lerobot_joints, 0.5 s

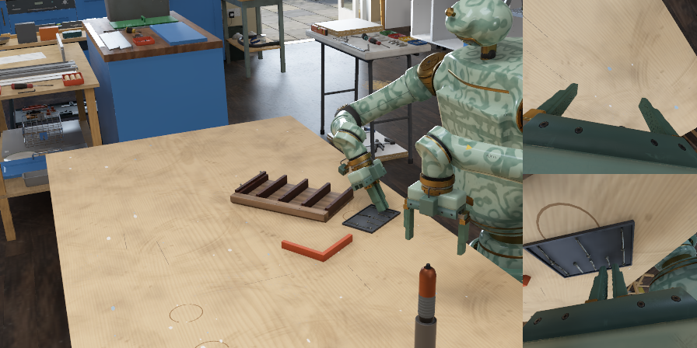R joints 64 40 -66 119 115 -98 -22, 377 -76 793, -27 42 -87, -85 -53 0, 10. L joints 97 67 -78 114 130 -118 -63, 472 330 902, 0 0 -100, -50 86 0, 110. Torso joints 215. Base. Camera 1199 1435 1598, -28 -88 -38, -94 32 -6
{"right_j1.pos": 63.8, "right_j2.pos": 40.3, "right_j3.pos": -66.2, "right_j4.pos": 118.9, "right_j5.pos": 115.4, "right_j6.pos": -97.9, "right_j7.pos": -22.2, "right_grip.pos": 9, "left_j1.pos": 97.1, "left_j2.pos": 67.0, "left_j3.pos": -78.4, "left_j4.pos": 114.0, "left_j5.pos": 129.8, "left_j6.pos": -118.5, "left_j7.pos": -62.9, "left_grip.pos": 100, "t1.pos": 215.0, "forward.pos": 0.0, "left.pos": 0.0, "turn_left.pos": 0.0}

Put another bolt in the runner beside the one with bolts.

{"right_j1.pos": 62.2, "right_j2.pos": 40.2, "right_j3.pos": -66.2, "right_j4.pos": 118.3, "right_j5.pos": 113.1, "right_j6.pos": -96.7, "right_j7.pos": -22.5, "right_grip.pos": 9, "left_j1.pos": 97.0, "left_j2.pos": 67.0, "left_j3.pos": -78.3, "left_j4.pos": 114.0, "left_j5.pos": 129.8, "left_j6.pos": -118.4, "left_j7.pos": -62.9, "left_grip.pos": 100, "t1.pos": 215.0, "forward.pos": 0.0, "left.pos": -0.2, "turn_left.pos": 0.0}
